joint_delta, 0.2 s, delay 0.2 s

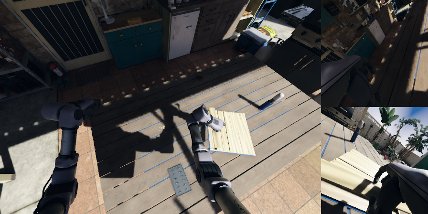R joints 26 -3 55 -50 -95 109, 511 -380 826, -2 -21 -98, -26 -94 21, 21, tips 15 22 109, 23 70 110, 5 45 63, -12 43 56, -28 40 50. L joints 18 28 107 32 -85 0, 545 384 989, 0 0 -100, -98 17 0, 30, tips 15 -15 109, 24 -78 109, 5 -44 74, -11 -40 66, -27 -38 59. Torso joints 578. Base. Head 0 60. Camera 227 0 1595, 50 0 -87, 0 -100 0

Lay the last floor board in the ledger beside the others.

R510499441503528538485t504521491i498480490m500500500r500499501l500499500 L500500500501500500501t500501500i500500500m500500500r500500500l500500500 B500500500
